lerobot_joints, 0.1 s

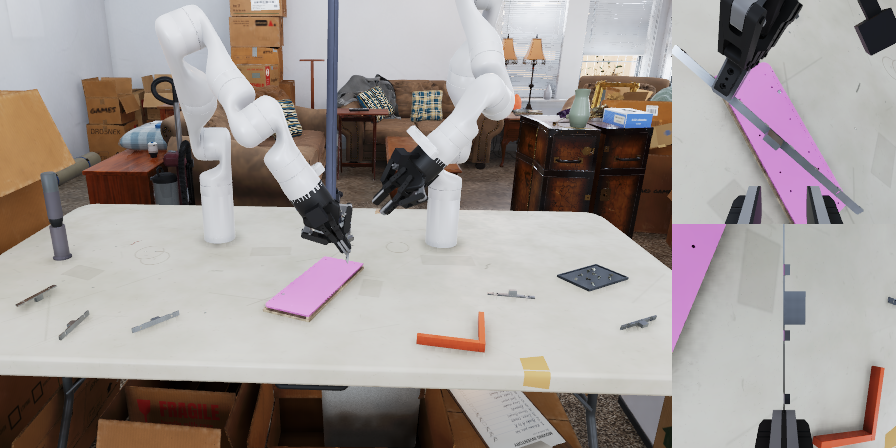R joints 8 45 -30 83 -15 49 163, 504 54 165, -14 52 -84, 0 85 53, 0. L joints -9 19 -5 116 -49 60 82, 420 147 235, 0 -68 -73, -73 -50 46, 26. Camera 1581 91 585, -94 -4 -33, -5 100 0
{"right_j1.pos": 7.9, "right_j2.pos": 45.0, "right_j3.pos": -29.7, "right_j4.pos": 82.6, "right_j5.pos": -14.9, "right_j6.pos": 49.2, "right_j7.pos": 163.0, "right_grip.pos": 0, "left_j1.pos": -8.6, "left_j2.pos": 19.5, "left_j3.pos": -5.4, "left_j4.pos": 115.6, "left_j5.pos": -49.2, "left_j6.pos": 59.8, "left_j7.pos": 82.2, "left_grip.pos": 31}

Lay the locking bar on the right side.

{"right_j1.pos": 7.8, "right_j2.pos": 44.9, "right_j3.pos": -29.7, "right_j4.pos": 82.6, "right_j5.pos": -14.9, "right_j6.pos": 49.3, "right_j7.pos": 162.9, "right_grip.pos": 0, "left_j1.pos": -9.7, "left_j2.pos": 22.1, "left_j3.pos": -4.8, "left_j4.pos": 116.7, "left_j5.pos": -52.8, "left_j6.pos": 59.8, "left_j7.pos": 79.0, "left_grip.pos": 30}
